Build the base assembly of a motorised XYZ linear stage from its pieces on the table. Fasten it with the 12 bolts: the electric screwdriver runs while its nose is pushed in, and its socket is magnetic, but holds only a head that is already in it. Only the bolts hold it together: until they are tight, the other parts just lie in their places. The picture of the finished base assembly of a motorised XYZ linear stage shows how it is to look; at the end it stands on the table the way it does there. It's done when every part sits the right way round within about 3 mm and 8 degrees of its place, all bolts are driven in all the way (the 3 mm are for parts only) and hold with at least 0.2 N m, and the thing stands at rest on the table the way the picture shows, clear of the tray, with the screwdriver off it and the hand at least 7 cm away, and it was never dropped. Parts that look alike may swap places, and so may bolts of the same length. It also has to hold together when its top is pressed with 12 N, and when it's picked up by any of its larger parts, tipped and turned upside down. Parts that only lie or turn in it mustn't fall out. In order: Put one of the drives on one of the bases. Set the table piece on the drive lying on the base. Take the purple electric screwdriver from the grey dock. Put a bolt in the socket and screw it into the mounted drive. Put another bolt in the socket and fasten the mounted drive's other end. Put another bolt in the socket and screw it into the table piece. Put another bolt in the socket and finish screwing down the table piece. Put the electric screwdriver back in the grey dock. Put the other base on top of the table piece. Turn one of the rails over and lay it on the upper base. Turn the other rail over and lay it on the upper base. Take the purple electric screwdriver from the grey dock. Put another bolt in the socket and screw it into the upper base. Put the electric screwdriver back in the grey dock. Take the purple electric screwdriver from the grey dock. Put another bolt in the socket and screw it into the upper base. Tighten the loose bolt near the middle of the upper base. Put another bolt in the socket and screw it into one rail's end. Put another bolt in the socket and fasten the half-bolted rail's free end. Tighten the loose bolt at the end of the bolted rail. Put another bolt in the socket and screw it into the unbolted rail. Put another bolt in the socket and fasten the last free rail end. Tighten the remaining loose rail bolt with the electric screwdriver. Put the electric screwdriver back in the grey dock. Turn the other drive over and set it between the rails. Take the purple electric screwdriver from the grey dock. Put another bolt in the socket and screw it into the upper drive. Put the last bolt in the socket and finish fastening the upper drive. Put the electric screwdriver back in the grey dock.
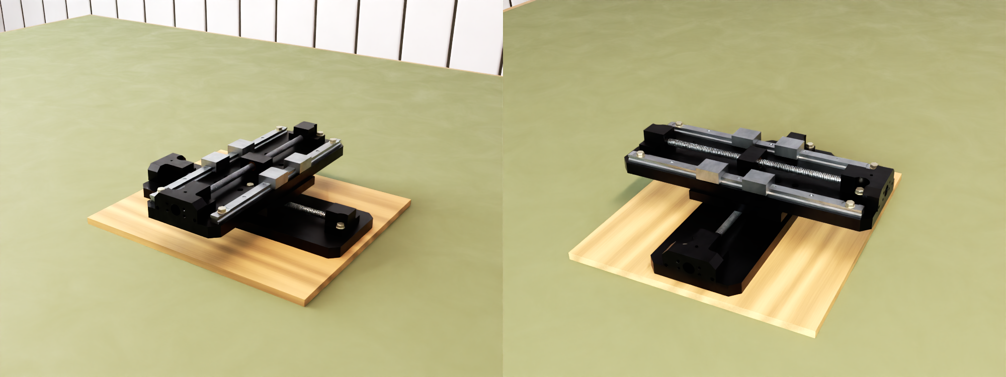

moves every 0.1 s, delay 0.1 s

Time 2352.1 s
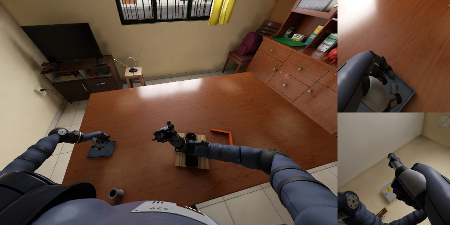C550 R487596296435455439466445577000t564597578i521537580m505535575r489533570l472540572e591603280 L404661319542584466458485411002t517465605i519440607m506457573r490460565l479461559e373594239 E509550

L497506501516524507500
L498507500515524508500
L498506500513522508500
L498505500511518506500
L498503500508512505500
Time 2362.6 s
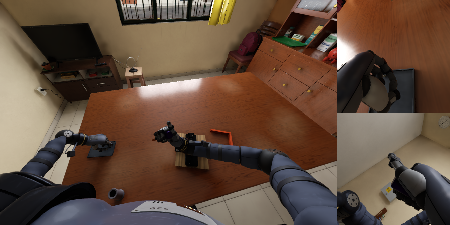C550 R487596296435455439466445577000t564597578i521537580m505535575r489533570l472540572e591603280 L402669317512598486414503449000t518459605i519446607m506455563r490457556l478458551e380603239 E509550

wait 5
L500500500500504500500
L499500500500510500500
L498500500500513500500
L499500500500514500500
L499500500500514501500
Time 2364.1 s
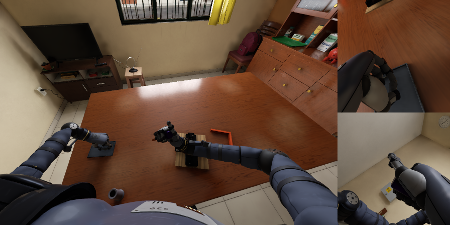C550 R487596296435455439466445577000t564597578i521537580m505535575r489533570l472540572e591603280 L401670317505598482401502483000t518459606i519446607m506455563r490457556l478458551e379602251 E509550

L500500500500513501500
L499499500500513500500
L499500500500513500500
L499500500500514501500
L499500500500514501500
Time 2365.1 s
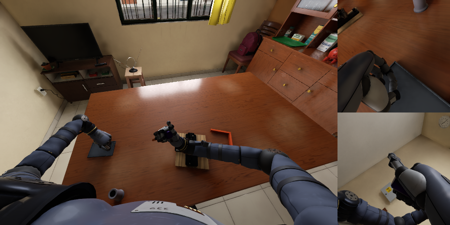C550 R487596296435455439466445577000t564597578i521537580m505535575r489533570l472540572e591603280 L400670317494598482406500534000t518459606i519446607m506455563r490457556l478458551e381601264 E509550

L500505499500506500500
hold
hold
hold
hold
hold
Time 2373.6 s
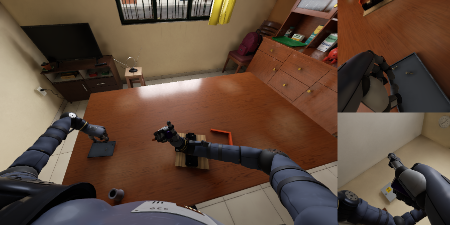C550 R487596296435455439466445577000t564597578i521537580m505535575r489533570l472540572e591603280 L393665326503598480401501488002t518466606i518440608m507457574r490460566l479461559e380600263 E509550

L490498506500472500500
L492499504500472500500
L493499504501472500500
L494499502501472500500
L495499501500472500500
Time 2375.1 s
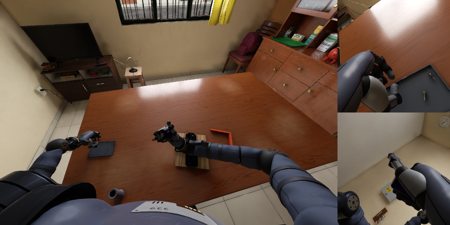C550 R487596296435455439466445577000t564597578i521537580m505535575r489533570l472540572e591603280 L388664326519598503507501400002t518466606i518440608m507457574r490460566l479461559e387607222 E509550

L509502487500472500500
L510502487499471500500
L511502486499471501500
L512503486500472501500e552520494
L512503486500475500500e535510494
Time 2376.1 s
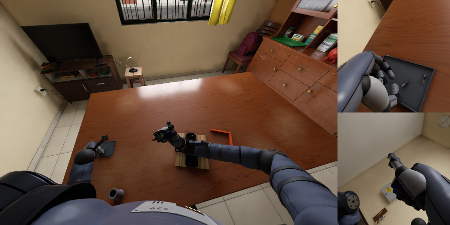C550 R487597296435455439466445577000t564597578i521537580m505535575r489533570l472540572e591603280 L397666314511598517581501442002t518466606i518440608m507457574r490460566l479461559e424624212 E509550

hold
hold
hold
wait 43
L501502500500499500500
L504508503500498500500e497501504
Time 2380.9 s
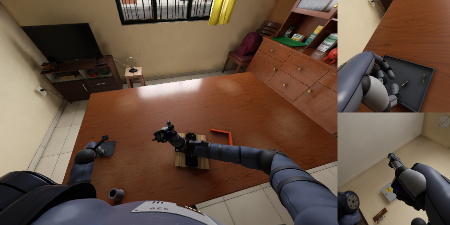C550 R487597296435455439466445577000t564597578i521537580m505535575r489533570l472540572e590603280 L397666314510598516581501442002t518466606i518440608m507457574r490460566l479461559e424624212 E509550

L506514506500496499500e493501506
L504514506e493501506
L503512504500498500500e494500504
L501509501
L500507500e492497500
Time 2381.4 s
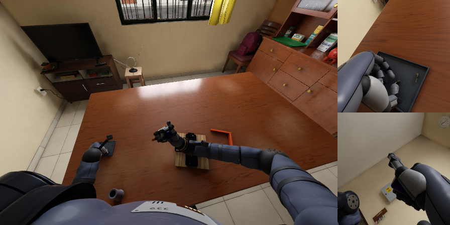C550 R487596296435455439466445577000t564597578i521537580m505535575r489533570l472540572e591603280 L399672317510598517584501446002t518466606i518440608m507457574r490460566l479461559e421624214 E509550

L500504500
hold
L500501499
hold
hold
hold
Lt500501501
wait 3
Lt499501501
hold
Lt499502501
hold
hold
L499501500
L499502500
hold
Lt500500501i500501500
L500503500t500497499i500503499m500500499r500500499l500500499
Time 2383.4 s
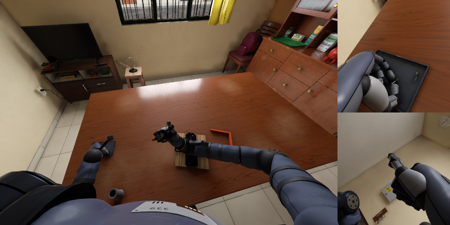C550 R487597296435455439466445577000t564597578i521537580m505535575r489533570l472540572e590603280 L399674317510598517584501446002t518466606i518440608m507457574r490460566l479461559e419624214 E509550

Lt501495498i501505498m500500497r500500497l501500497
Lt500494498i501505498
Li501504498m500500497r500500497l501499497
Lt500497499m500500497r500500497l500500498
L500502500t500499500i500502500m500500497l500500498
Lt500498500m500500497r500500497l500500498
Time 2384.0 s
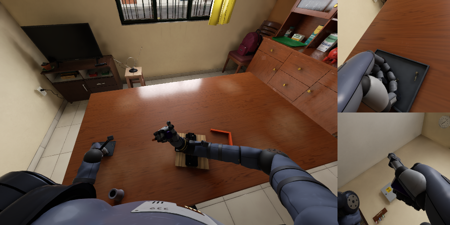C550 R487597296435455439466445577000t564597578i521537580m505535575r489533570l472540572e590603280 L399674317510598517584501446000t518460604i519446605m507457570r490460562l479460556e419624214 E509550

Li500503500m500500497l500499498
Lm500500497r500499497l500499498
Lt500497499m500500497l500499498
L500503500t500496499i500503499m500500497r500499498
Lm500499498r500499499l500499499
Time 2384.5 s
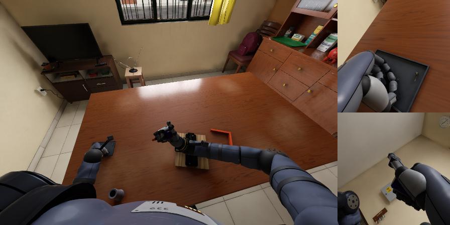C550 R487597296435455439466445577000t564597578i521537580m505535575r489533570l472540572e590603280 L399674317510598517584501446000t518460604i519447606m507457566r490460558l479459553e419624214 E509550

Ll500499499
Li501504499m500499499r499499499
Lm500499499r499499499
hold
L500503500r500498499
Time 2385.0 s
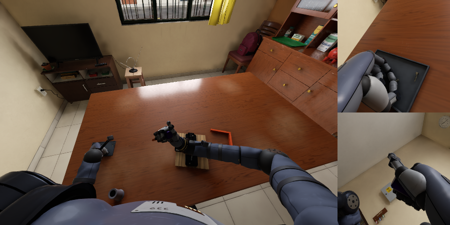C550 R487597296435455439466445577000t564597578i521537580m505535575r489533570l472540572e590603280 L399674317510598517584501446000t518460605i520447606m507455563r490458556l478458551e419624214 E509550

hold
hold
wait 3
Le563518511
hold
L503502499t500495498i500504498
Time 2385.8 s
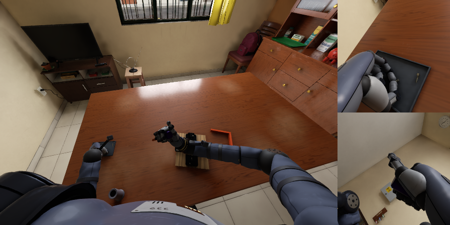C550 R487596296435455439466445577000t564597578i521537580m505535575r489533570l472540572e591603280 L399674317511598518584501446000t518460605i520447606m507455563r490457556l478458551e429627216 E509550

L500499500t501495498e495499499
L499495499e489498498
L499491499e487497497
L501489500e487496498
L501491501
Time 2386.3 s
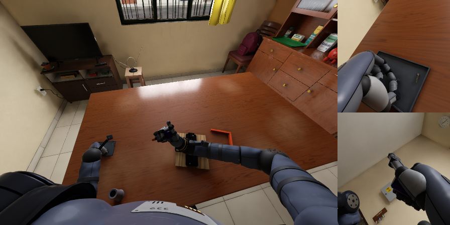C550 R487596296435455439466445577000t564597578i521537580m505535575r489533570l472540572e591603280 L399672317510598517584501446000t518460605i519447607m507455562r490457556l478458551e432628216 E509550

L500495501e490498500
hold
hold
hold
hold
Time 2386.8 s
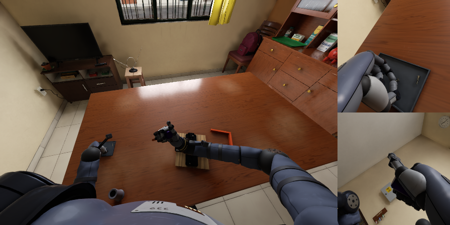C550 R487596296435455439466445577000t564597578i521537580m505535575r489533570l472540572e591603280 L399670317510598517584501446000t518460605i519447607m507455562r490457556l478458551e428627215 E509550

hold
hold
hold
hold
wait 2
Lt501496498
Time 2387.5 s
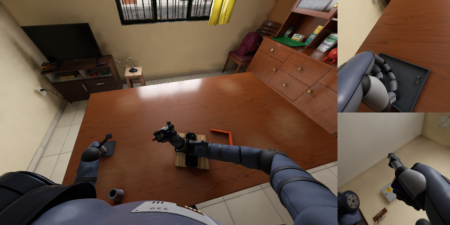C550 R487596296435455439466445577000t564597578i521537580m505535575r489533570l472540572e590603280 L399670317510598517584501446000t518460605i519447607m507455562r490457556l478458551e428627215 E509550

hold
Lt501495498i501505497
hold
hold
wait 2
L500497500
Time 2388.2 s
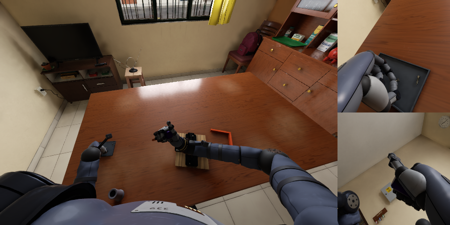C550 R487596296435455439466445577000t564597578i521537580m505535575r489533570l472540572e591603280 L399670317510598517584501446000t518459605i519447607m507455562r490457556l478458551e428627215 E509550

R499500500 L500494500e492497499
R497501500 L501492500500501499500e486495497
R495501500 L503492500501503498500e483494495
R494501500 L505491500502505498500
R493501501 L507491500503507497500
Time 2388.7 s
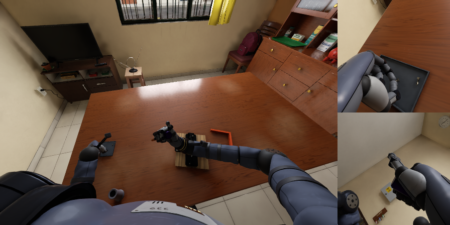C550 R486597296435455439466445577000t564597578i521537580m505535575r489533570l472540572e589603280 L399667317512598517583500444000t518459605i519447607m507455562r490457556l478458551e423625214 E509550

R493502502 L509491500503508496500
R493502502 L510490500504509496500
R492502501 L510490500504509496500
R492503500 L510490499504509496500
R493503500 L510490500504509496500e483488491
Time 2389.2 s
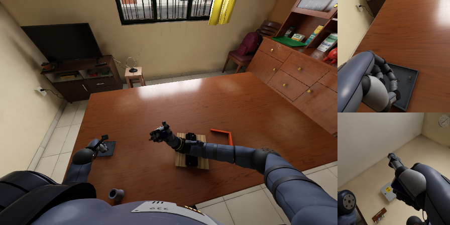C550 R482598297435455439466445577000t564597578i521537580m505535575r489533570l472540572e586605281 L405662317521596521574499432000t518459605i519447607m507455562r490457556l478458551e417621210 E509550

R493503501 L510491501504510496500
R492503501 L510492500504510495500
R492502501 L510493500503509495500
R493502501 L510494500503509495500
R493502501 L510495500503509495500e487491497
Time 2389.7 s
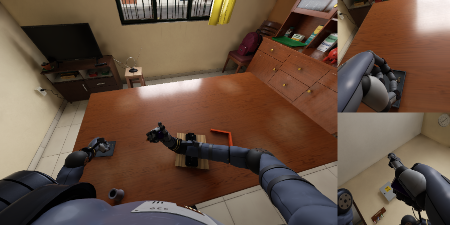C550 R478600298435455439466445577000t564597578i521537580m505535575r489533570l472540572e582606282 L411657318532592523561499421000t518459605i519447607m507455562r490457556l478458551e408615206 E509550

R493502501 L509496500503509495500e489492498
R493502502 L508497501503509495500
R493502502 L509498501503509495500
R492501501 L510498501502510495500
R492501501 L510498501502510494500
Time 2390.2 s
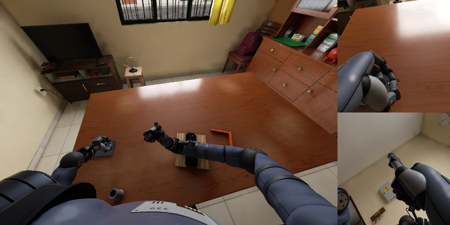C550 R474602299435455439466445577000t564597578i521537580m505535575r489533570l472540572e577607283 L416655318544587521546499411000t518459605i519447607m507455562r490457556l478458551e401610205 E509550

R492502500 L510498501502509494500
R493502500 L510499502502509494500
R493502501 L510500501502509495500
R493502501 L510499501501509495500
R493503501 L510499501501510494500
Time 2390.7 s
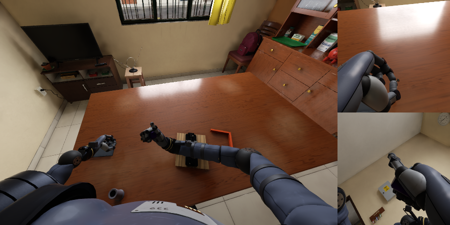C550 R470603299435455439466445577000t564597578i521537580m505535575r489533570l472540572e573609283 L422654319555582516530498405000t518459605i519447607m507455562r490457556l478458551e390603209 E509550

R493503501 L510500501501510494500
R493502500 L510501501501509494500
R495503500 L510500501501509494500t500496498
R496503500 L510500501500509495500
R496503500 L510501501500509495500
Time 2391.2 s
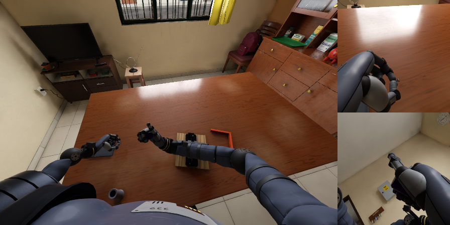C550 R467605300435455439466445577000t564597578i521537580m505535575r489533570l472540572e569610283 L428654319566575506513497401000t518459605i519447607m507455562r490457556l478458551e380596217 E509550

R496503500 L511501501500509494500
R498503500 L511501501500509494500
R499503500 L511500502500509494500
R499503500 L511500502500509494500
R499502500 L511501502499510494500
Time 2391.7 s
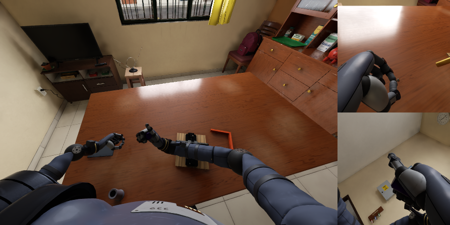C550 R465607300435455439466445577000t564597578i521537580m505535575r489533570l472540572e567610283 L433655319573568495496497400000t518459605i519447607m507455562r490457556l478458551e380599224 E509550

R500502500 L510501502499510495500
R500502500 L510501502499509495500
R500502499 L510501501499509495500
R500502499 L511501501498509495500
R500502499 L511500502498509495500
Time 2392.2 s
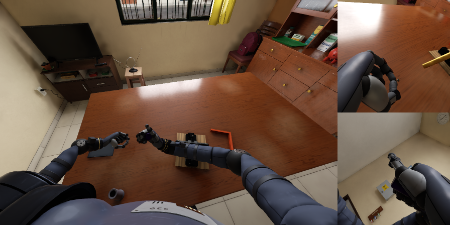C550 R465608300435455439466446577000t564597578i521537580m505535575r489533570l472540572e566611282 L439655320577561482479497402000t518459605i519447607m507455562r490457556l478458551e382605231 E509550

R500502500 L511501502498509495500
R500502500 L511501501498509495500
R500503500 L512499502498509495500
R501503499 L511499502498509495500
R501502499 L511499502497509495500
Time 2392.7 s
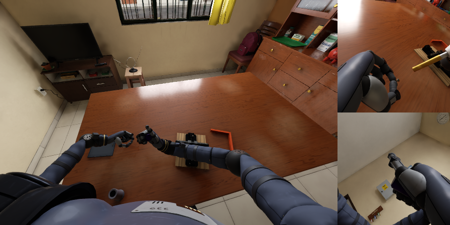C550 R465610300435455439466445577000t564597578i521537580m505535575r489533570l472540572e565611282 L445655320578552465461496408000t518459605i519447607m507455562r490457556l478458551e385609240 E509550

R500501500 L511500502497509495500
L510500502498509496500
R500500500 L508500501498507496500
L506499501498506497500
L505499501499504498500
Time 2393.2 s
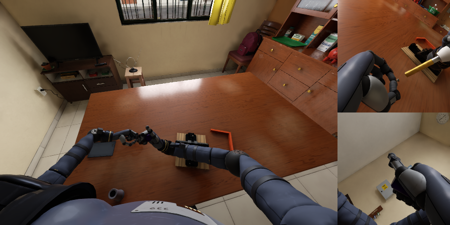C550 R465611300435455439466445577000t564597578i521537580m505535575r489533570l472540572e565612282 L450654321576543451447496415000t518459605i519447607m507455562r490457556l478458551e389613250 E509550

L503499501500502499500
L502500500500501499500
hold
hold
hold
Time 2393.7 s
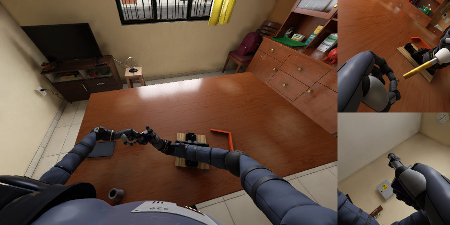C550 R465611300435455439466445577000t564597578i521537580m505535575r489533570l472540572e565612282 L452654321574540447443497418000t518459605i519447607m507455562r490457556l478458551e391614253 E509550

hold
hold
hold
hold
hold
hold
hold
hold
hold
Li501506497
hold
hold
hold
hold
hold
hold
hold
hold
hold
hold
hold
hold
hold
hold
hold
Li501505496
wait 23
L500500499501499500500
L500500499502497499500
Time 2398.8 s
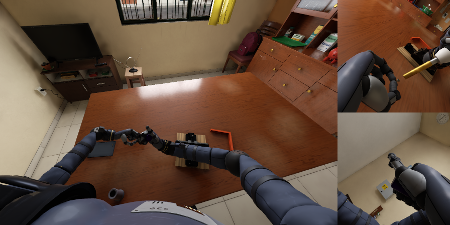C550 R465611300435455439466445577000t564597578i521537580m505535575r489533570l472540572e565612282 L452654321575541447443497418000t518460606i519447607m507455562r490457556l478458551e391614252 E509550

L500500499503494498500
L500500499504493497500
L500500499505491497500
L500499499506490497500
L500500499507490496500
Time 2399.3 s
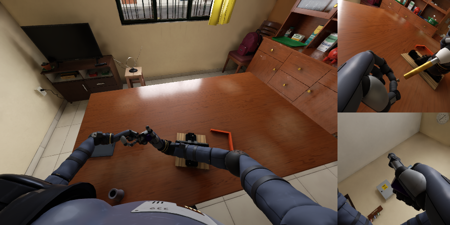C550 R465611300435455439466445577000t564597578i521537580m505535575r489533570l472540572e565612282 L452654321582541460454505411000t518460606i519447607m507455562r490457556l478458551e392615246 E509550

L500500499507490496500
L501500499506490496500
L501499499506489496500
L500500499506489496500
L499500498506489497500
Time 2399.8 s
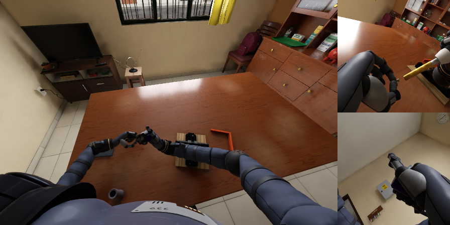C550 R465611300435455439466445577000t564597578i521537580m505535575r489533570l472540572e565612282 L452654322591538482473519406000t518460606i519447607m507455562r490457556l478458551e397619235 E509550

L500500499506490497500
L501500499506491497500
L501500499506491496500
L500499499506491496500
L500500499505492497500
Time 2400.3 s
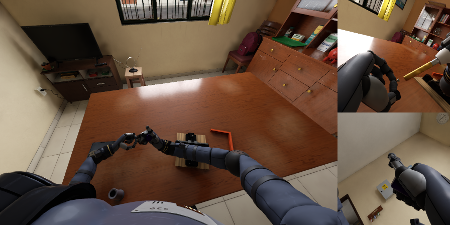C550 R465611300435455439466445577000t564597578i521537580m505535575r489533570l472540572e565612282 L452654322594533503492531405000t518460606i519447607m507455562r490457556l478458551e406622225 E509550

L500500499505492498500
L500500500504493498500
L500500500503494498500e511502493
L500500500503495498500
hold
